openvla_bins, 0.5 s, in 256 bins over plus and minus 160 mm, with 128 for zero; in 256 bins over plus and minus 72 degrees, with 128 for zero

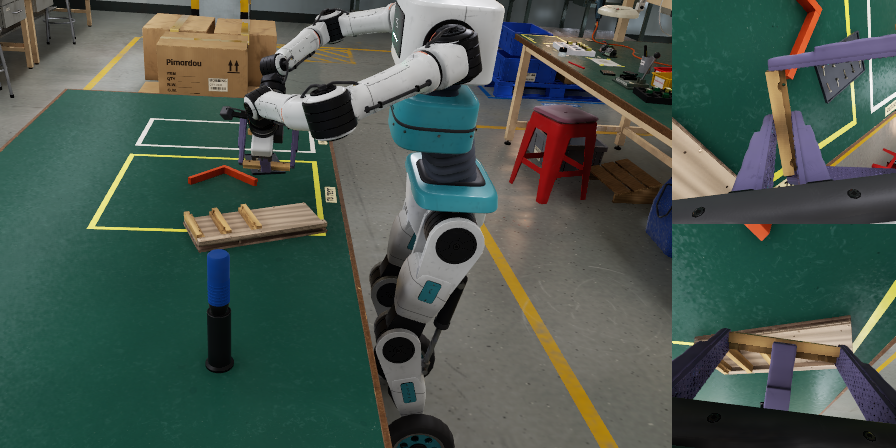R -177 -160 1633, -6 98 -18, 100 6 3, 119. L -177 -154 1626, -5 43 90, 4 -90 43, 18. Base. Camera 724, 7 -89 -46

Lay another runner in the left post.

128 128 128 128 128 128 255 128 128 128 128 128 128 0 128 128 128
